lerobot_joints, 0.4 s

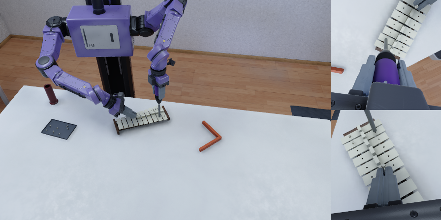R joints 78 4 94 63 93 57 -57, 550 189 66, 0 74 -68, 100 -2 -2, 2. L joints 150 35 20 91 -18 -84 -13, 534 319 191, 2 -2 -100, -82 -57 -1, 37. Torso joints 630. Base. Camera 1466 341 1040, -70 1 -72, 2 100 -1
{"right_j1.pos": 78.2, "right_j2.pos": 4.0, "right_j3.pos": 94.0, "right_j4.pos": 63.4, "right_j5.pos": 93.2, "right_j6.pos": 57.1, "right_j7.pos": -56.6, "right_grip.pos": 2, "left_j1.pos": 150.2, "left_j2.pos": 35.3, "left_j3.pos": 20.5, "left_j4.pos": 91.5, "left_j5.pos": -17.9, "left_j6.pos": -83.8, "left_j7.pos": -12.6, "left_grip.pos": 39, "t1.pos": 629.6, "forward.pos": 0.0, "left.pos": 0.0, "turn_left.pos": 0.0}

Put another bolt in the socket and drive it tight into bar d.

{"right_j1.pos": 76.1, "right_j2.pos": 3.5, "right_j3.pos": 93.9, "right_j4.pos": 62.7, "right_j5.pos": 93.1, "right_j6.pos": 55.0, "right_j7.pos": -58.7, "right_grip.pos": 0, "left_j1.pos": 149.4, "left_j2.pos": 34.8, "left_j3.pos": 20.6, "left_j4.pos": 90.3, "left_j5.pos": -17.2, "left_j6.pos": -84.7, "left_j7.pos": -12.8, "left_grip.pos": 31, "t1.pos": 629.6, "forward.pos": 0.0, "left.pos": 0.0, "turn_left.pos": 0.0}
